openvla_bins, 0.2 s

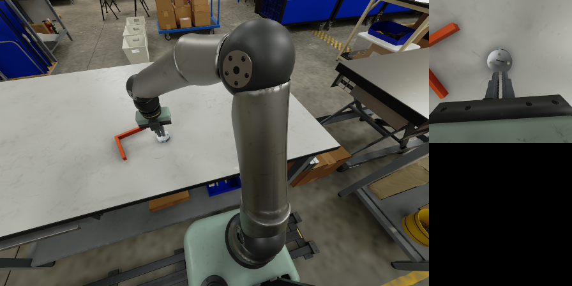R -218 -40 648, -3 53 85, 97 -18 15, 6. Base. Camera 550, 0 -60 -80

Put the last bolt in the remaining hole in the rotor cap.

128 131 130 128 128 128 0 128 128 128
